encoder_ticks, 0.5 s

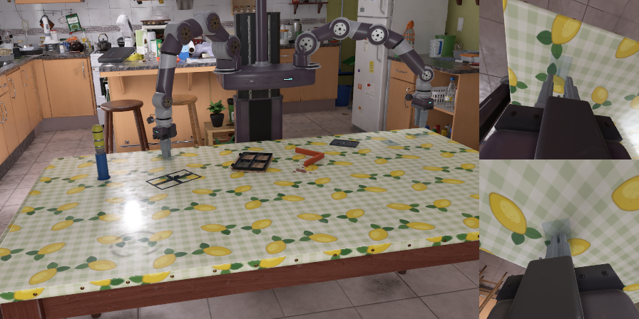R joints 52 47 42 75 -1 16 -100, 299 -492 17, 0 -1 -100, 75 -66 0, 5. L joints 63 66 21 48 0 44 31, 293 652 58, 0 0 -100, 100 8 -1, 24. Torso joints 752. Base. Camera 2105 -515 602, -93 17 -33, 19 98 -3
2636,2585,2524,2900,2035,2227,915,5,2769,2800,2291,2598,2047,2552,2405,24,752,0,0,2048

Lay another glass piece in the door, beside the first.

2629,2540,2526,2931,2033,2238,930,0,2769,2801,2291,2597,2047,2552,2404,24,752,0,0,2048
